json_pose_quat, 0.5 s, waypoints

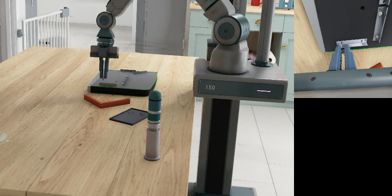R 30 -501 71, 20 1 -98, 2 100 1, 6. Base. Camera 1964 -151 581, -95 -8 -29, -10 99 4
{"arm": {"position": [0.030, -0.501, 0.071], "rotation": [0.100, 0.011, 0.995, 0.004], "gripper": 0.006}, "base": [0.000, 0.000, 0.000]}

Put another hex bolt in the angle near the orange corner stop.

{"arm": {"position": [0.024, -0.502, 0.060], "rotation": [0.113, 0.003, 0.994, -0.001], "gripper": 0.000}}
